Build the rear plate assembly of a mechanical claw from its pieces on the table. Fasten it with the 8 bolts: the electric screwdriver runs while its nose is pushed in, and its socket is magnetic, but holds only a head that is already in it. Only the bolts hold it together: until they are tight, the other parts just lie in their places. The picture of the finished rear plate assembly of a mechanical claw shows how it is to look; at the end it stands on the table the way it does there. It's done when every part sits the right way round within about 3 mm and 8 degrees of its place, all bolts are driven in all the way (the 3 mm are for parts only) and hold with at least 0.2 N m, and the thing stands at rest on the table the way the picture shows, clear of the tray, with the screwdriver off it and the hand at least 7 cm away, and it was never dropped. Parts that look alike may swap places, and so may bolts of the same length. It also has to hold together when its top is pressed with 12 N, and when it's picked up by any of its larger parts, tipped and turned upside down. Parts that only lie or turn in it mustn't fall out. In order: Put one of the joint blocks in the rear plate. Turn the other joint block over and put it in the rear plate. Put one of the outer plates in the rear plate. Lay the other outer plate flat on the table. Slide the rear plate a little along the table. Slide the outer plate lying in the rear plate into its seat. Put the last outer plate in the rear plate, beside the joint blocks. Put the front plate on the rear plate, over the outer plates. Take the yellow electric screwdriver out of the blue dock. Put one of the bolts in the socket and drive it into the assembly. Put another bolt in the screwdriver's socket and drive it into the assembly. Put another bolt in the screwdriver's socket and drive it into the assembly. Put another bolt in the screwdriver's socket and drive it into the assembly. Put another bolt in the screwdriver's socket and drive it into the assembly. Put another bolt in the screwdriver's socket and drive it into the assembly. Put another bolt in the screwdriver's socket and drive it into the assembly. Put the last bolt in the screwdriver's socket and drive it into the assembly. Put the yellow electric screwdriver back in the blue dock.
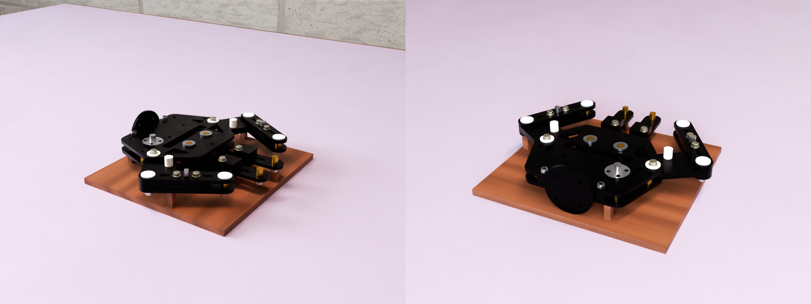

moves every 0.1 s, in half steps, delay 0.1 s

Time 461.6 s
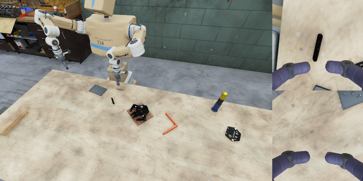C547 R345664475502600501561500420021t500481630i500519631e320579521 L450703465500600499497499400021t500520630i500482630e496609447

hold
hold
hold
hold
hold
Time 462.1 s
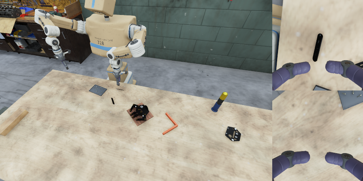C547 R346664475501600501561500420021t500481630i500519631e320579521 L451704465500600499498499400021t500520630i500482630e496609447

hold
hold
hold
hold
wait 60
L501504502500502500500
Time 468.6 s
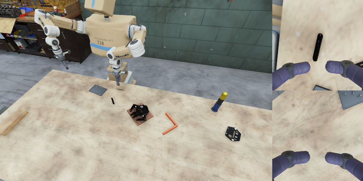C547 R346664475501600501561500420021t500481630i500519631e320579521 L451704464500600499498499400021t500520630i500482630e496609447

L501520502500510500500
L501542502500520500500
L498562501500528500500
L494570502498530501500
L494558502498526501500
